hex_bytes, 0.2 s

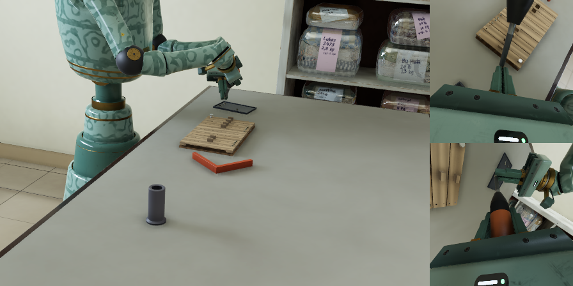R 98 465 1953, 29 54 79, -47 -64 61, 37. L 68 560 2046, 13 73 -68, -98 0 -19, 3. Base. Camera 643, 2 34 94, 100 -6 0

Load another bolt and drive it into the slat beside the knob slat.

800800800800800800FF87F680180080680A80BF23800800800
